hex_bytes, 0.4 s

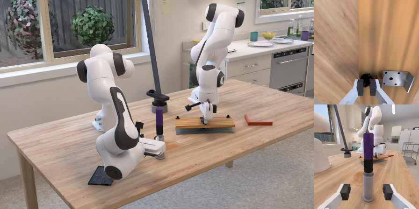R -53 631 1456, 44 -10 89, 90 1 -44, 58. L 234 692 1810, -5 100 -4, -3 4 100, 11. Camera 768, -1 31 95, 100 2 0

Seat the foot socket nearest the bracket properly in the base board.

8007FF8008008008004547FC7FD83D800800800FFF
